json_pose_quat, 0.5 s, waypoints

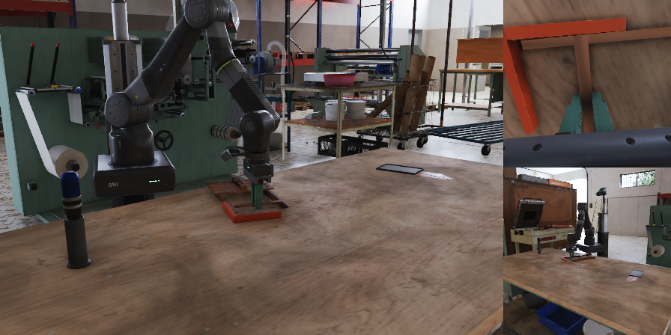R 472 313 19, -1 0 -100, -100 -1 1, 13. Base. Camera 1676 -72 420, -93 29 -23, 30 95 -1
{"arm": {"position": [0.472, 0.313, 0.019], "rotation": [0.002, 0.710, -0.704, -0.002], "gripper": 0.013}, "base": [0.000, 0.000, 0.000]}

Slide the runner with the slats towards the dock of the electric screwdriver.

{"arm": {"rotation": [0.003, 0.713, -0.701, -0.002], "gripper": 0.035}}
